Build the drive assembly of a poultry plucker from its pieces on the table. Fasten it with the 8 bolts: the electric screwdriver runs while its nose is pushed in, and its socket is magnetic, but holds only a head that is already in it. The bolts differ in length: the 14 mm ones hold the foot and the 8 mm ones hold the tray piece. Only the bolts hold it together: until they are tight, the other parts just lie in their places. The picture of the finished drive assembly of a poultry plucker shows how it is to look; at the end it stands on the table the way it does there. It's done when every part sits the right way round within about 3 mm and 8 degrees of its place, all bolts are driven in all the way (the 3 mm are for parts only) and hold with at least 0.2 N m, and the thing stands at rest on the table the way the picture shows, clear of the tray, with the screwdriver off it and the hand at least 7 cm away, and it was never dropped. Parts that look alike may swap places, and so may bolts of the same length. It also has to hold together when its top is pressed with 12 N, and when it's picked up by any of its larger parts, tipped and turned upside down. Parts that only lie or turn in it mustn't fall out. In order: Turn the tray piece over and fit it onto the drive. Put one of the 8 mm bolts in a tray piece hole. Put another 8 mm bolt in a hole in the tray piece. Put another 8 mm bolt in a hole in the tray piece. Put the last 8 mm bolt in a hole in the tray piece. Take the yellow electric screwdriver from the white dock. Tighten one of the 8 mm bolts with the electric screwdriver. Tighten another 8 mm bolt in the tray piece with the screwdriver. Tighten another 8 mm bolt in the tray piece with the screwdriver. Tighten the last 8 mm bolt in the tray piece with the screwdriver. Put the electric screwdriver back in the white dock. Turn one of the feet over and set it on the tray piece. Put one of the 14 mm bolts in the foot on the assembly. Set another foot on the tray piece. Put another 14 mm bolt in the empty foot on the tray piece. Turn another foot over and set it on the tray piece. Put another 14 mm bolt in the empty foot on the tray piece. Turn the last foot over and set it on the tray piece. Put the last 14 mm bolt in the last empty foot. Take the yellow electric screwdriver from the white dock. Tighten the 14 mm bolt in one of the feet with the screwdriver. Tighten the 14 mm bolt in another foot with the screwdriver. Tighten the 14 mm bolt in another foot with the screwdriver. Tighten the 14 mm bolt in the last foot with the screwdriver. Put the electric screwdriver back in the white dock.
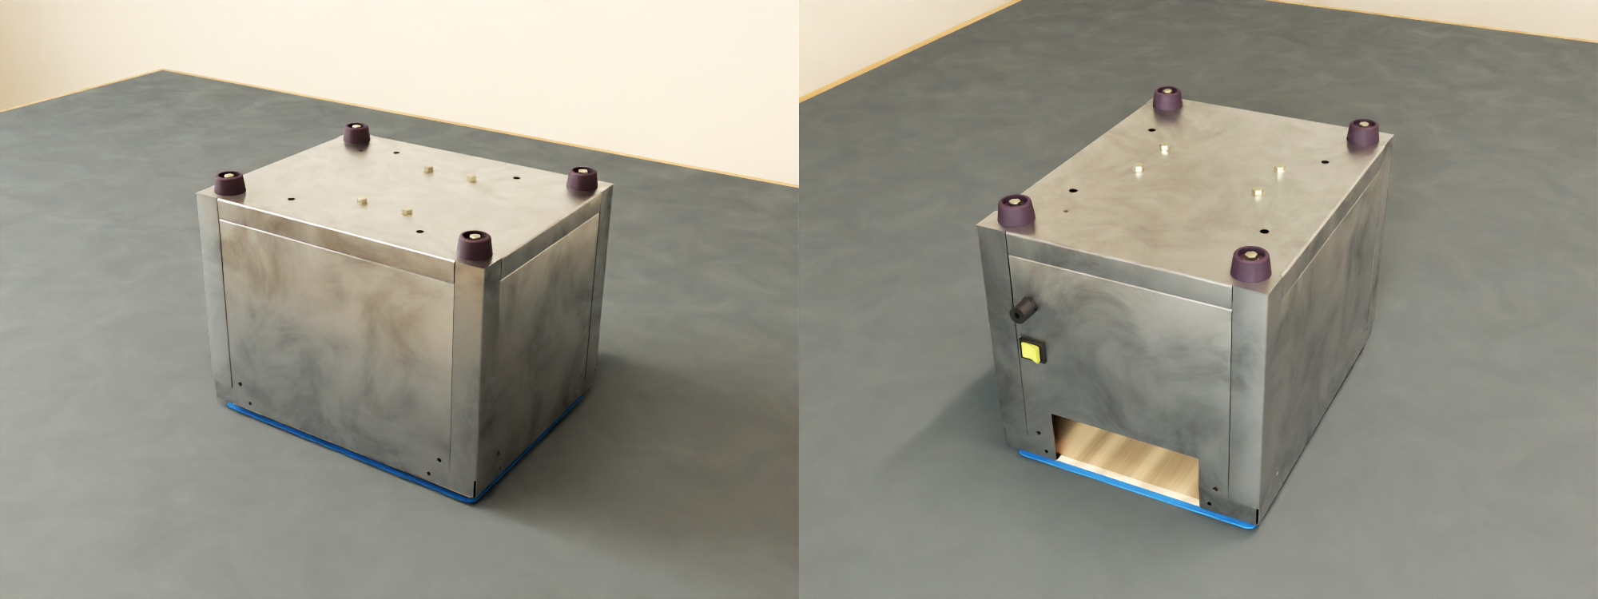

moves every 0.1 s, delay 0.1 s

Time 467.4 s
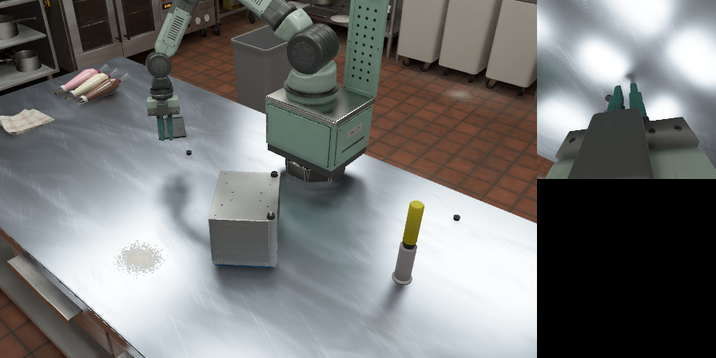C534 R419702603505597478402500479015e462581638

R492512554498485500500
R494513553498485499503
R494512550498485499500
R495512548499486499500
R494511544499487500494
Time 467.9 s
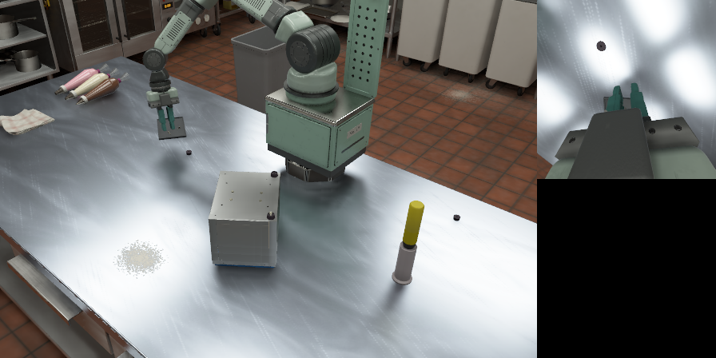C534 R415707628512596477410500456018e466593653

R495512538499489500500
R496512523499493499500
R498511511
R499506504500499500500
hold
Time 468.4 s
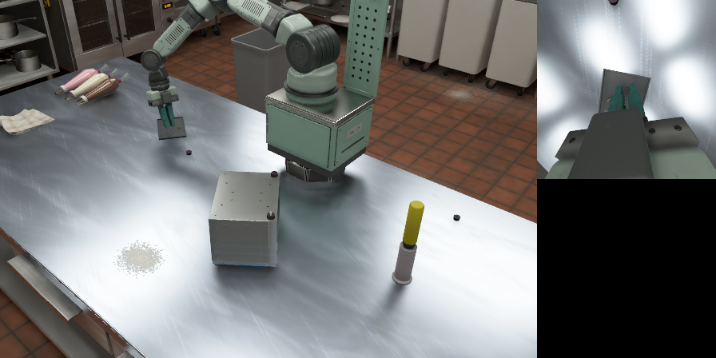C534 R413713642516596477418500443012e466605659

hold
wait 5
R500501500
R500503499
R499505499
R499506499
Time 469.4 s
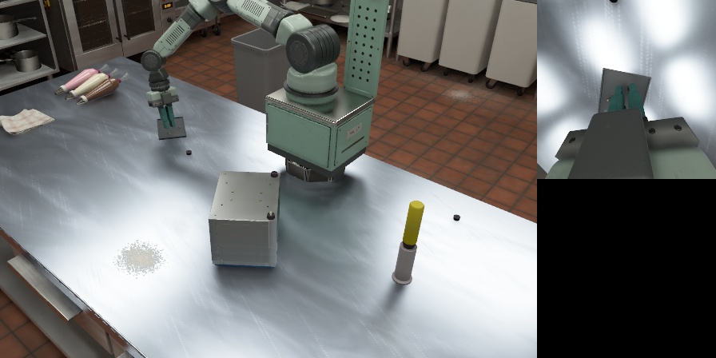C534 R413714642516596477418500443012e466605659

R499506499
R500506499
R500506500
R500506500
R500506500
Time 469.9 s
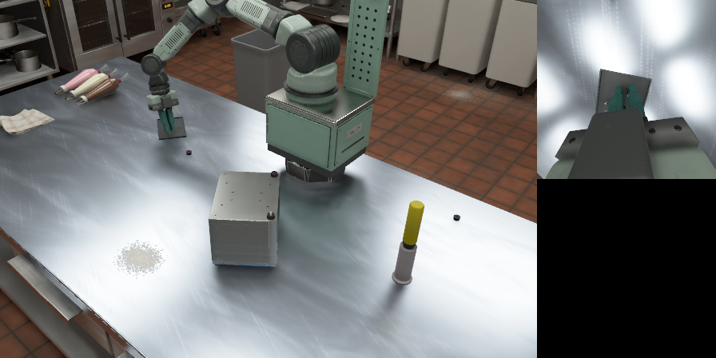C534 R413718642516596477418500443012e465608659

R500505500
R500504500
R500503500
R500503500
R500500500
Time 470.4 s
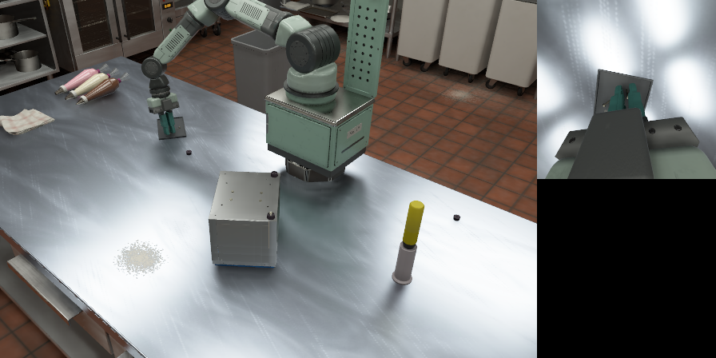C534 R413720642516596477418500443011e465609659

hold
hold
hold
hold
hold
R500500500500500500488
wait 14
R501495499
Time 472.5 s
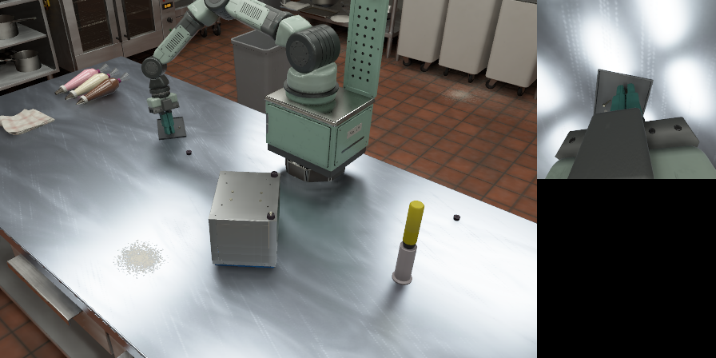C534 R413720642516596477418500443006e465609659

R501487498501500500500
R502479491
R503473478500498500500
R505475465500497500500
R506480454500496500500
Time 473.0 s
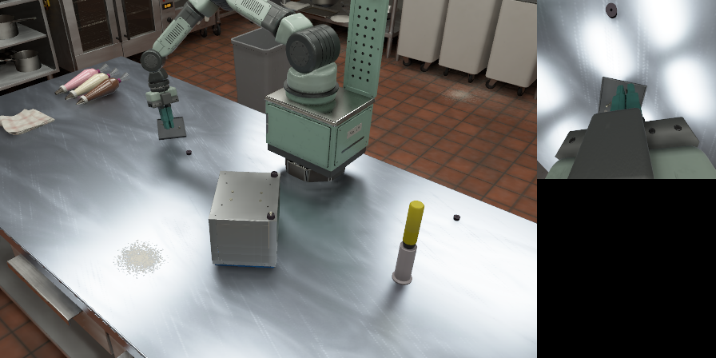C534 R415709633516596478419500442006e465598656

R507485449500495500500
R507486448499495500500
R507486449499495500500
R508487451500496499500
R508487450500496499500
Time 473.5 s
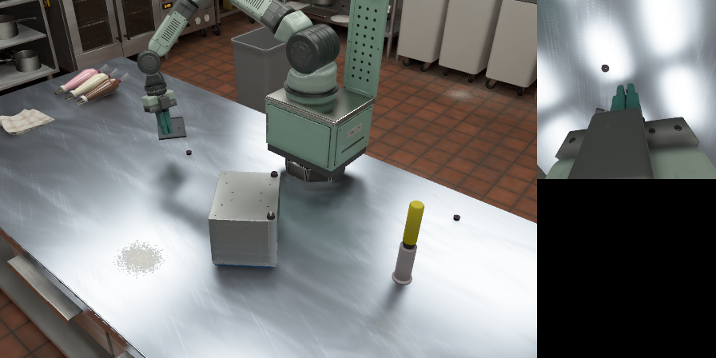C534 R419701606518596479424500435006e461588643

R509486450500495500500
R511485450500495500500
R512485453500495500500
R515484452499495500500
R517484451499495500500e498488476
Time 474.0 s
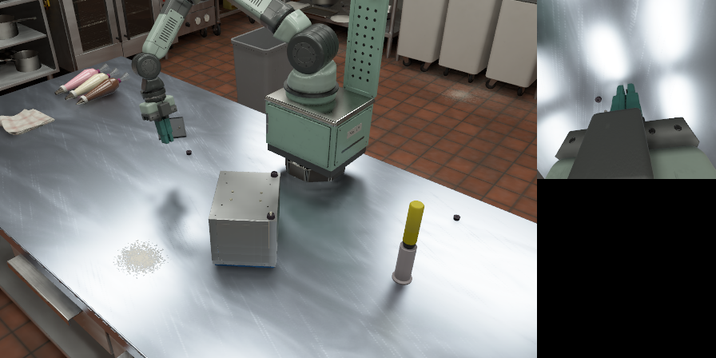C534 R424694583520596481430501429006e458581631

R519484452500495500500
R522484456500495500500
R526483459500495500500
R530484462500495499500
R534485462500494499500
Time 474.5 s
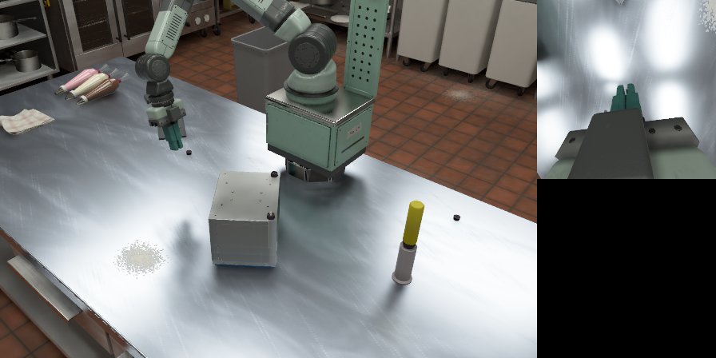C534 R439685557521596483437500422006e459572615

R536488463499494500500
R537490466499495500500
R539490469500495500500
R540490474500495500500
R543489475500494500500
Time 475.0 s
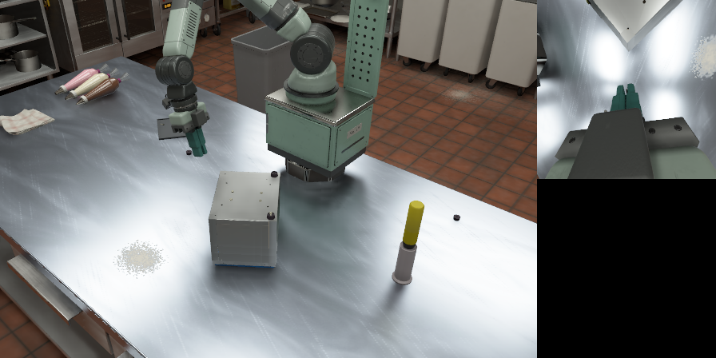C534 R459679540523596485445500416006e464564602

R543489476500494500500
R545488476500494499500
R546489476500495499500
R546490476500495500500
R543496477500495500500
